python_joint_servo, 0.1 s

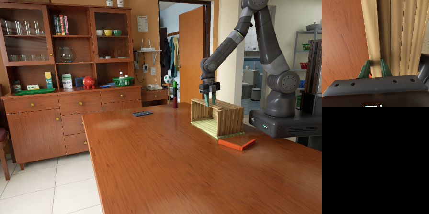R joints 5 31 107 -2 48 72, 413 -103 937, -10 -2 -99, -96 -24 11, 31. Torso joints 483. Base. Camera 795 1053 1210, -8 -97 -23, -100 9 -3
arm.servo_j([0.090, 0.538, 1.869, -0.036, 0.839, 1.262])
arm.gripper.move(0.031)
torso.move(0.483)
base.move(0.000, 0.000, 0.000)

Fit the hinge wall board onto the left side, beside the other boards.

arm.servo_j([0.088, 0.543, 1.872, -0.037, 0.831, 1.265])
arm.gripper.move(0.020)
